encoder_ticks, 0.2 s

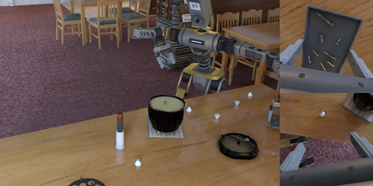R joints 97 35 -79 99 106 -75 -14, 452 -27 271, 8 49 -87, 99 -17 0, 100. L joints 70 85 -84 58 96 -76 -4, 338 662 52, 0 0 -100, 39 -92 0, 96. Torso joints 347. Base. Camera 2133 901 991, -75 -50 -44, -57 82 2
3156,2444,1152,3174,3257,1192,1884,100,2839,3010,1090,2711,3143,1178,2003,96,347,0,0,2048

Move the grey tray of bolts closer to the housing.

3155,2446,1153,3176,3257,1193,1883,100,2871,3016,1117,2778,3107,1124,2002,86,348,0,0,2048
